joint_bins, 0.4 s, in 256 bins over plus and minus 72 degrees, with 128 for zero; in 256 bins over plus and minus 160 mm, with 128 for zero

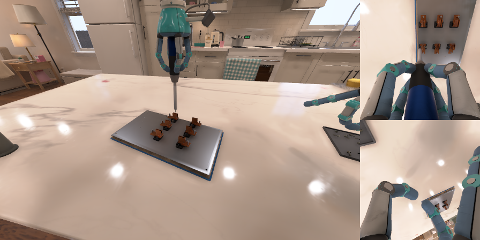R joints 29 67 -25 101 100 -86 -70, 406 -336 103, -10 49 -87, -13 86 50, 12, tips 0 -13 111, 94 0 110, 0 13 111, -95 0 110. L joints 92 24 -72 64 -89 92 -98, 539 54 192, -1 -1 -100, -91 -41 2, 23, tips 0 19 122, 18 0 122, 0 -18 121, -19 0 122. Torso joints 411. Base. Camera 166 7 262, 83 7 -56, 8 -100 0

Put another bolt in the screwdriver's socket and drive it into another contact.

133 134 121 132 115 127 200 25 128 128 128 128 128 128 128 128 128 128 128 128 127 128 127 128 127 127 128 17 128 128 128 128 128 128 128 128 128 128 128 128 128 128 128 128
